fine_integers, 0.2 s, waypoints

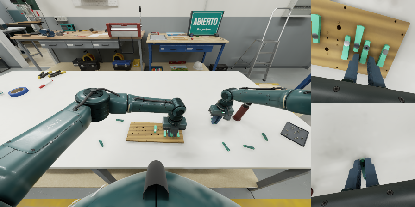R 532 -363 18, 0 0 -100, 2 100 0, 10. L 438 -88 28, 1 0 -100, -3 -100 0, 19. Base. Head 0 42. Camera 113 0 546, 74 0 -67, 0 -100 0
53232,-36303,1836,-344,-31365,44,1017,43813,-8799,2775,31404,-475,189,1861,0,0,0,26,7326

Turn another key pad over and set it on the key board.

53021,-36114,3635,-335,-31360,38,14,43723,-8790,4576,31394,-613,190,1862,-50,-35,0,33,7326
